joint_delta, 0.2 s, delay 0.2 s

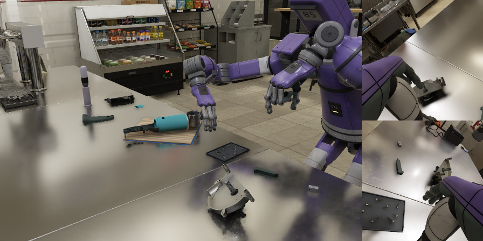R joints 95 57 -46 97 98 -81 -38, 524 -223 128, 0 -2 -100, 31 95 -2, 96, tips 15 -11 123, 21 104 125, 4 104 126, -13 105 122. L joints 116 41 -48 107 75 -97 40, 534 117 273, -8 -9 -99, -94 35 4, 39, tips 15 -9 125, 15 -82 126, 6 -44 74, -10 -40 66. Torso joints 305. Base. Camera 1285 692 572, -54 -77 -34, -81 58 -2

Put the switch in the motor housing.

Rt500500500m500500500r500500500 L317624577532657616239493t500496500i500503500m500500500r500500500 B500500500
